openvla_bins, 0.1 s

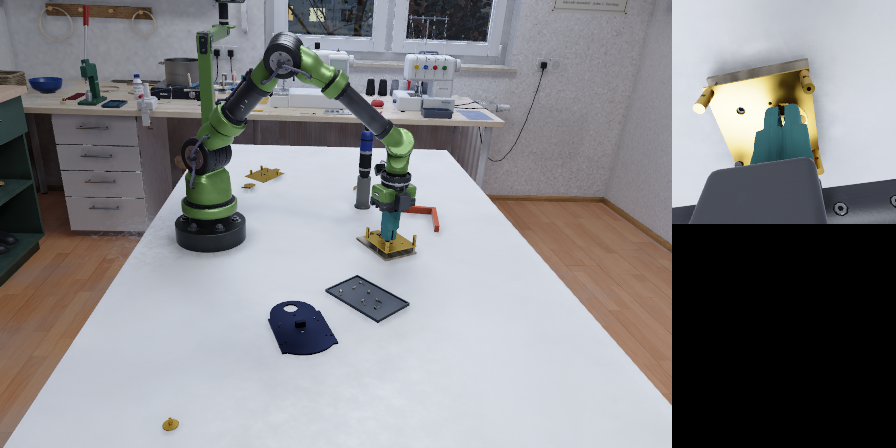R 126 23 1242, -7 91 41, -87 15 -47, 3. Camera 571, 4 -91 -41

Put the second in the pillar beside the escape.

129 128 128 127 125 133 10
